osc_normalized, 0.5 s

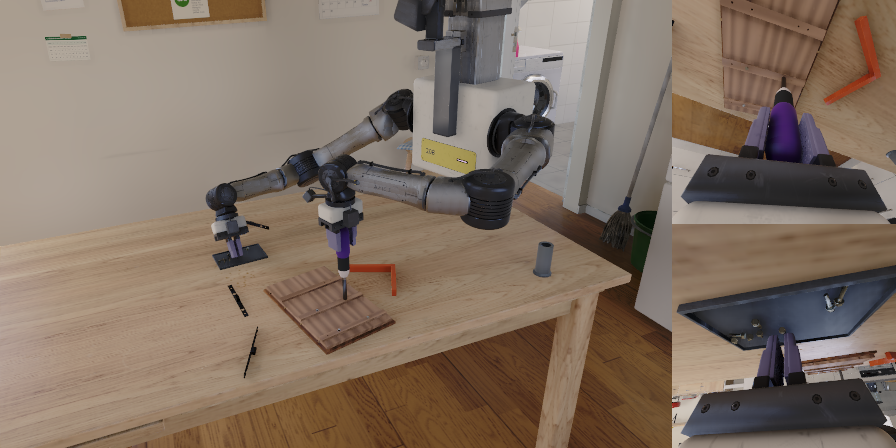R 646 -308 27, 8 49 -87, -99 17 0, 6. L 545 88 186, 0 -1 -100, -100 -2 0, 34. Base. Camera 1201 984 763, -52 -73 -43, -80 60 -4

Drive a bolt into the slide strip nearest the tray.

[0.000, 0.000, 0.000, 0.000, 0.000, 0.000, 0.83, 0.002, -0.003, -0.004, 0.000, 0.000, 0.000, 0.97, 0.000, 0.000, 0.000]
